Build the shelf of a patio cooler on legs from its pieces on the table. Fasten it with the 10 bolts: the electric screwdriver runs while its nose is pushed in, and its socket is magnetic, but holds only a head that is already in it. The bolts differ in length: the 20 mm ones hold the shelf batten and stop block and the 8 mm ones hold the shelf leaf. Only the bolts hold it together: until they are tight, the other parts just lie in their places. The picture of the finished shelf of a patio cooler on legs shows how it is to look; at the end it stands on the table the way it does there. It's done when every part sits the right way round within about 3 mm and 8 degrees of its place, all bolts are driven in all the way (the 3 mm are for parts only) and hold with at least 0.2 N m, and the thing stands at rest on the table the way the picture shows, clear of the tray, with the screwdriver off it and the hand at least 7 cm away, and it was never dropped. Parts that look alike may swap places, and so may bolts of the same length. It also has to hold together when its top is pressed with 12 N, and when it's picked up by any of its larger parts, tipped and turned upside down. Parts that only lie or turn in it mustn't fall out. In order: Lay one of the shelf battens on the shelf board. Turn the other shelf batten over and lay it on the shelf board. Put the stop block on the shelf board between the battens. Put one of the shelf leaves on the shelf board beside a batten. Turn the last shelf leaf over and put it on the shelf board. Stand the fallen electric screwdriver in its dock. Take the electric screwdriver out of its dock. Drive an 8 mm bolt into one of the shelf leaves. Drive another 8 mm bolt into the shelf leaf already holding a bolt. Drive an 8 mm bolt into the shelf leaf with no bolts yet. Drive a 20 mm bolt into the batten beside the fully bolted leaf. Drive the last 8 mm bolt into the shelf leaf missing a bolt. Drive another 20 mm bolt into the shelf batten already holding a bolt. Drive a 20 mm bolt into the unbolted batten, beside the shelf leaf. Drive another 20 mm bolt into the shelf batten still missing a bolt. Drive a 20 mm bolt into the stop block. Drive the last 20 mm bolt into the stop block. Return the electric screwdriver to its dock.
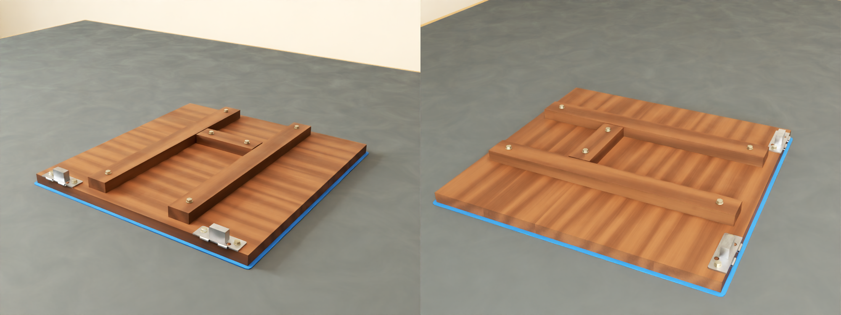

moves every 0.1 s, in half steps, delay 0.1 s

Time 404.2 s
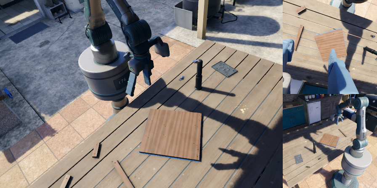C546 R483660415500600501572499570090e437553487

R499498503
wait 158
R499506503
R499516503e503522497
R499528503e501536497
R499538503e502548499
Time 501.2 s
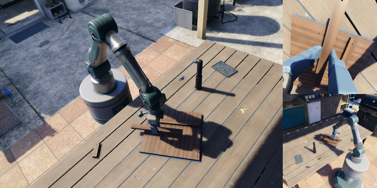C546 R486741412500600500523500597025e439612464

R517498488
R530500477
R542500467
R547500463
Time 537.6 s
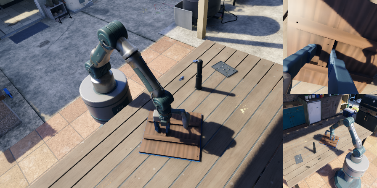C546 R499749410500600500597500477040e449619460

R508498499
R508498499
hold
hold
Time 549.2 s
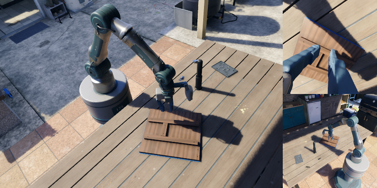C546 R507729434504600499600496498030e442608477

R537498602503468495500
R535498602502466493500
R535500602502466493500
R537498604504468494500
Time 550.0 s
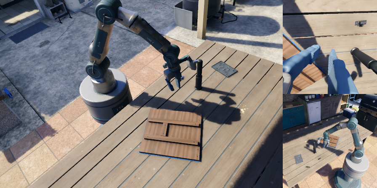C546 R523729477510599504589489545030e445605494

R535498602504468494500
R533496603504468494500
R534504600507468496500
R535516596505470496500
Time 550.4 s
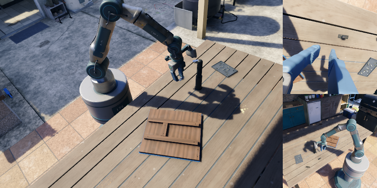C546 R530729498512599508575486564030e448606501

R524540572505478496500
R514558546503488497500
R505560521
R502546512
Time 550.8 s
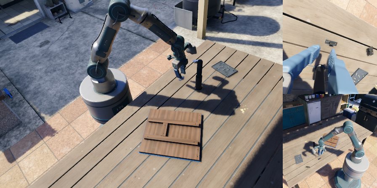C546 R535739512512599512566483573030e456610506

R499522504
R498506501
hold
hold
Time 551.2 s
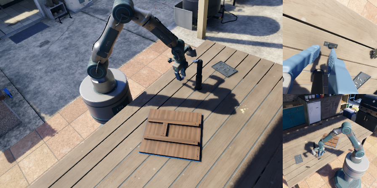C546 R535743512512599512566483573030e460613506

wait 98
R498498501
R496502514
R496506531
R496512537500498500500
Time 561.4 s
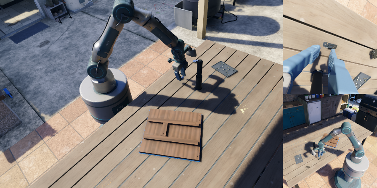C546 R535744514512598512566483573030e460613506

R495514534
R495516523
R498514511
R497516503
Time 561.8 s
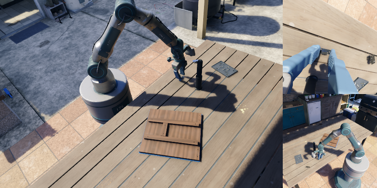C546 R535748520512599512566483574030e462614510

R498516501
R498510501
R498502501
hold
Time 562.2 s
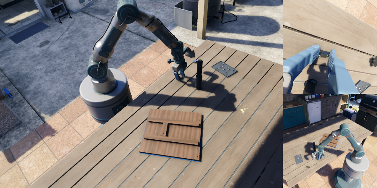C546 R535751520512599512566483574030e464616510

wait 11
R497498499
R497500497
R494500496
R494502496
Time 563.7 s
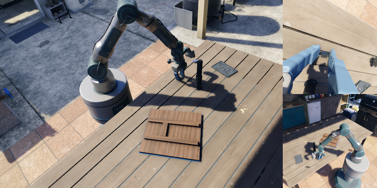C546 R535751520512599513565483574030e464616510

R495502497
R497504499
R498498501
hold
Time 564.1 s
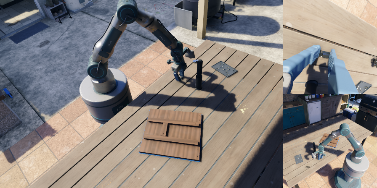C546 R534752520512599512566483574029e464616509

hold
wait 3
R498498501502500499471
hold
hold
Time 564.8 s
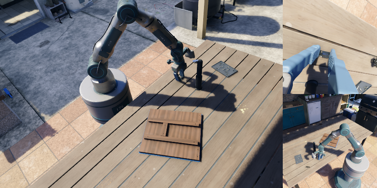C546 R534752520512598513566483574030e464616509

hold
hold
hold
hold
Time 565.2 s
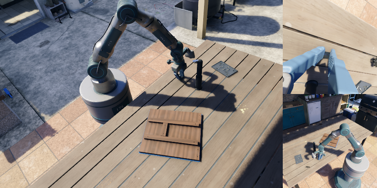C546 R534752520512598513566482573016e464616509

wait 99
R497490499
R497470499
R497448499
R497434497
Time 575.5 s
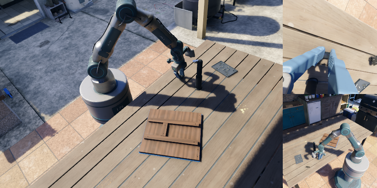C546 R534748520512598513565482573016e463615509

R497428486
R499424466498498501500
R500432445498496501500
R501456422498494501500
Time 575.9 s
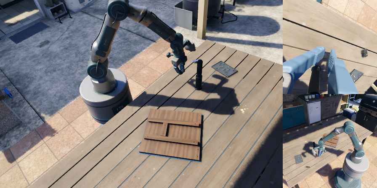C546 R534733515512598513565482574016e454609508

R501480403499490498500
R501494392497488499500
R501496392497490499500
R504498393497490499500
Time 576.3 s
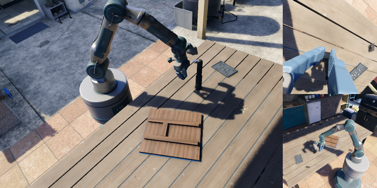C546 R535729495512598513559482579016e452608500

R504498395497490499500
R502496394497490499500
R500496394497490499500
R497496393498492501500
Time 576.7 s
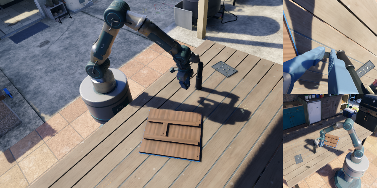C546 R536729473513598513551482584016e454611491

R499496392498492501500
R501494392499490498500
R503496391499490498500
R503498391497490499500
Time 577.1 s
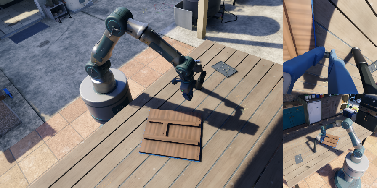C546 R537729450512598514545482587016e456615480

R502500394497490499500
R504500393497488499500
R504498393497488497500
R503498391497490497500
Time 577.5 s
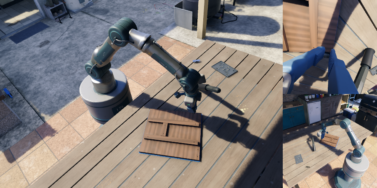C546 R538729427511598514538482591016e460622468

R499500392499490498500
R500500394499490498500
R501500396497490499500
R501494396497490497500
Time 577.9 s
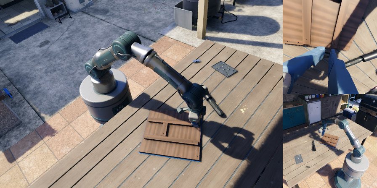C546 R539729405512598515530482594016e462633456

R501498396497490497500
R502506394497490499500
R501524404499490498500
R498548433499494498500
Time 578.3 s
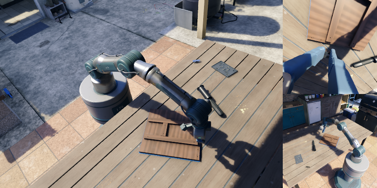C546 R540730383512598515523483596016e465650443

R495560461
R499552484
R500534494
R500514500
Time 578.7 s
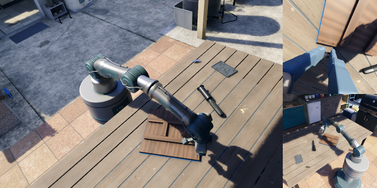C546 R540741374512598515521482596016e467666435

hold
hold
hold
hold
R497498503
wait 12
R495498504
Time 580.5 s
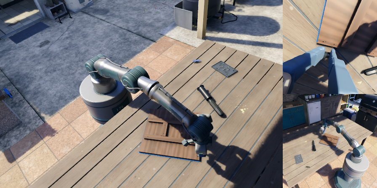C546 R540743374513598515521483596016e467667435

R485502507501498504500
R476508510501498508500
R470512512502500512500
R470512512502500512500
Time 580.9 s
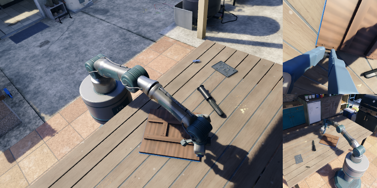C546 R537744375509598516521483596016e467666435

R480512509503500508500
R489510506
R495506504
hold
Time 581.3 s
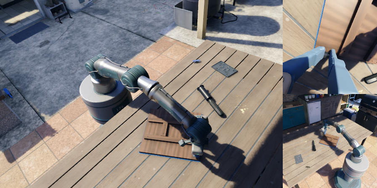C546 R533747376504598517522482596016e467666435

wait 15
R497498503
R497500503
R497502503
R497502503
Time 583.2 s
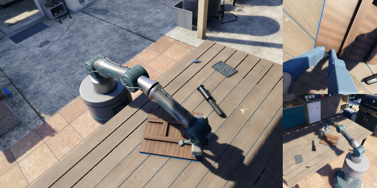C546 R533747377504598517522482596016e467666435

hold
R499498503
hold
hold
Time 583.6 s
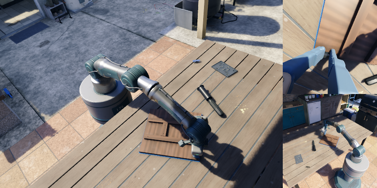C546 R533748377504598517522482596016e467666435

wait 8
R499500503
R499502503
hold
R499502503498500501515
R499502503498500501510
hold
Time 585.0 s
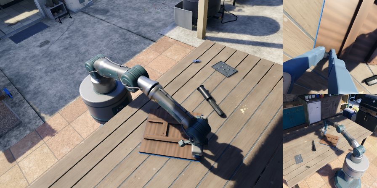C546 R533748377504599517522483596016e467666435

hold
hold
R498498507
R499496509
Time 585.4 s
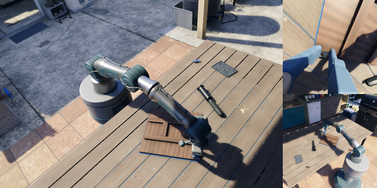C546 R533749377504599516522483596026e467666435

R499496509
hold
hold
hold
hold
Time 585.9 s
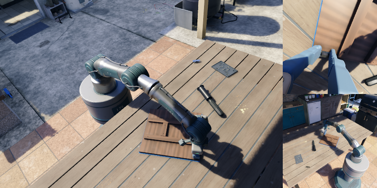C546 R534748378504599517522483596026e467664436

hold
R499492503
R501478502
R506464500499500498500
R516458497499500492500
R524462496499500490500
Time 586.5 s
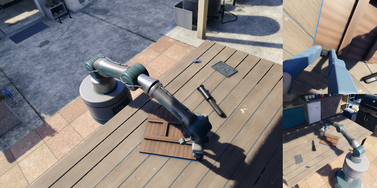C546 R534745378504599516522483596026e467664436

R528470495498500488500
R522480497497500491500
R510488499
hold
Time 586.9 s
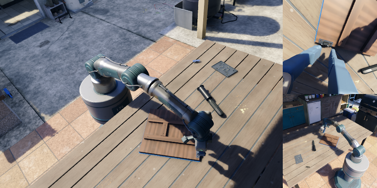C546 R540739376511598515520483596026e467664436

hold
hold
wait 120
R499498503500500500536
R498484507
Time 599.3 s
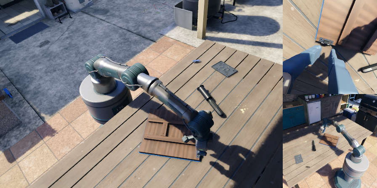C546 R540738376512598515520483596026e467664436

R499464515
R503448533499504498500
R509448556498510501500
R514458580499516503500
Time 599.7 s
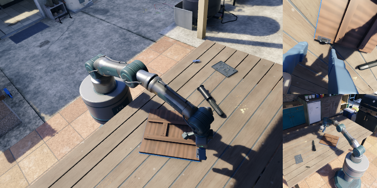C546 R541733379513598515521483596062e467658438

R518476597499520503500
R516492602499522503500
R516496602498524501500
R518494602498524501500
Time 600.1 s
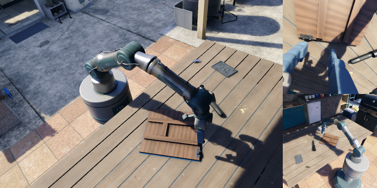C546 R544728397513599512535485593062e466641451

R516494602499522503500
R516496602499522503500
R514496603499522503500
R514494603499522503500
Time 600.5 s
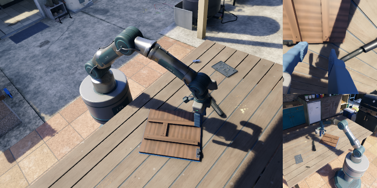C546 R548728418513599508550487585062e465630464

R515494600499524503500
R515498600501524502500
R514500603501522502500
R514500603501522502500
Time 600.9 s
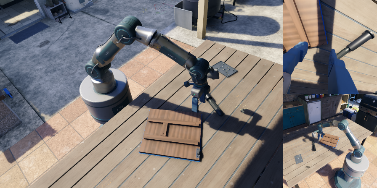C546 R551727440511599504565489576062e465624476

R515500605499522503500
R516498604499522503500
R517498606501524504500
R518498604501524504500
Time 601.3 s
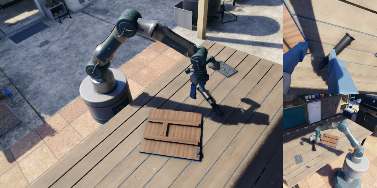C546 R555728462510600501576492564062e467621487

R518498602501522502500
R515496600501522502500
R515494600501522502500
R515496600503522501500
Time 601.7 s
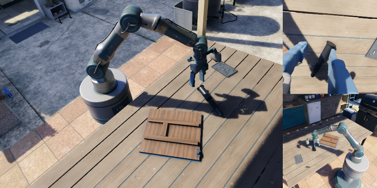C546 R559728483507600500586494550062e469621497

R513498601503524501500
R511498602501524504500
R513496606501522504500
R513498607503522501500
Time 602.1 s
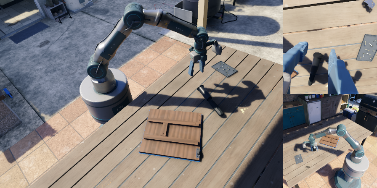C546 R562728504505600499594496534062e472623506

R515498605503522501500
R515496605503522501500
R516498604503522503500
R516504602503522503500
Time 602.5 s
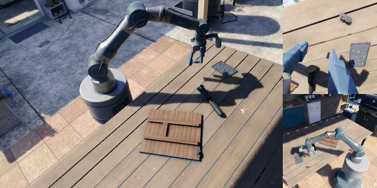C546 R566728526502600499598498518062e476627517

R514518597503522501500
R511536576503516501500
R506554549503508501500
R502558525500504500500
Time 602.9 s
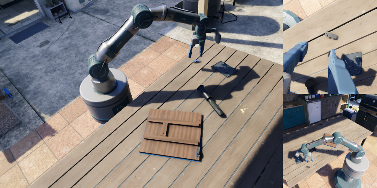C546 R569732546500600500600500503062e481636526

R499548515
R499528509
hold
hold
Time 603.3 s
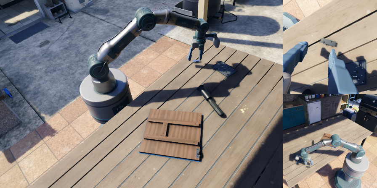C546 R570742550500600499600500501062e484641529

hold
hold
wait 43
R491500511
R483506531502498499500
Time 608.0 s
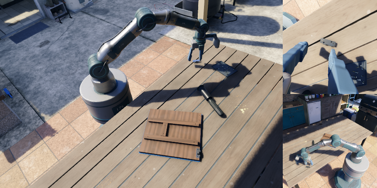C546 R570743550500600499600500502062e484641529

R477512550
R475516557500496500500
R477520550
R484522533500498500500
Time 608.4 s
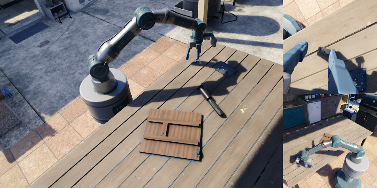C546 R566745559500600500600500503062e483641533

R491522516
R496520506
R497514499
R498506494
